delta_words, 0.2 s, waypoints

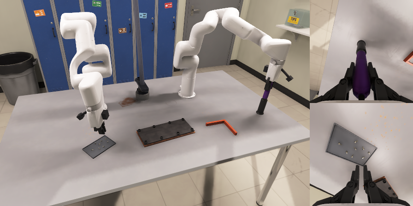R -258 712 862, 11 99 7, 17 -9 98, 9. L 721 610 1187, 0 100 0, -72 0 -69, 30. Camera 816, 1 54 84, 100 -2 0

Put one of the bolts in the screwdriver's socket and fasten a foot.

R left 9 down 9 near 10 ccw 9 tipright 3 open 1 L right 0 tipaway 0 close 30
